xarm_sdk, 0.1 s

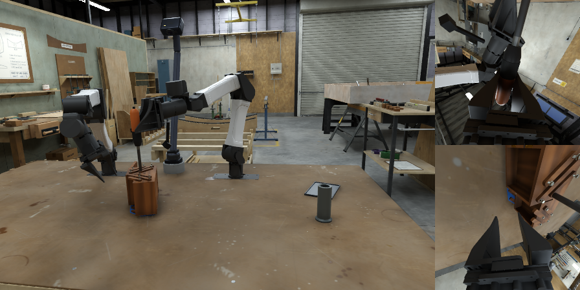R 446 -76 119, 2 47 -88, -47 78 41, 40. L 393 9 262, 75 -65 -11, 66 75 -1, 29. Camera 1331 450 419, -96 -17 -21, -17 99 -3
right.set_servo_cartesian([445.6, -75.5, 118.9, 155.2, 13.9, -155.3])
right.set_gripper_position(456)
left.set_servo_cartesian([393.0, 9.3, 261.8, -173.0, 83.7, 146.0])
left.set_gripper_position(333)

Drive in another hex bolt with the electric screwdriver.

right.set_servo_cartesian([445.6, -75.6, 118.9, 155.1, 13.9, -155.4])
left.set_servo_cartesian([392.6, 9.6, 263.3, -172.8, 83.9, 146.1])
left.set_gripper_position(219)
